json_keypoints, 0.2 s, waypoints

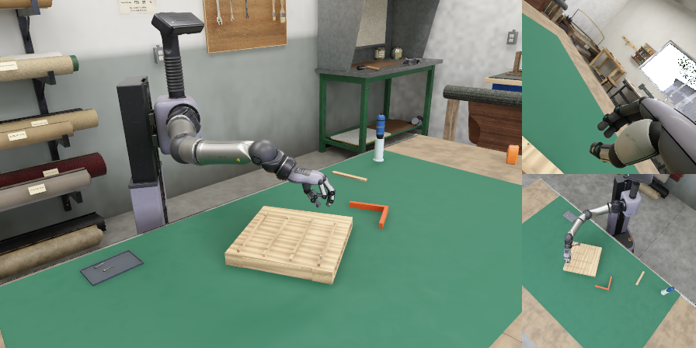R 425 -704 195, 34 -9 -94, 81 -48 34, 16, tips 13 25 105, 20 53 105, 5 54 106, -8 34 56. Base. Camera 141 -1625 654, 13 92 -37, 99 -15 -4
{"arm": {"points": [384.9, -693.0, 307.9, 411.0, -695.4, 189.4, 440.0, -712.4, 201.5], "thumb": [12.6, 25.1, 104.7], "index": [20.1, 53.0, 105.1], "middle": [5.2, 53.7, 105.6], "ring": [-8.3, 34.2, 55.7]}, "base": [0.0, 0.0, 0.000]}

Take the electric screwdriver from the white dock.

{"arm": {"points": [372.9, -668.3, 350.4, 403.8, -654.9, 233.8, 433.3, -672.0, 245.2], "thumb": [12.7, 24.8, 104.0], "index": [20.1, 52.7, 105.1], "ring": [-8.3, 34.2, 54.9]}, "base": [0.0, -0.4, 0.000]}
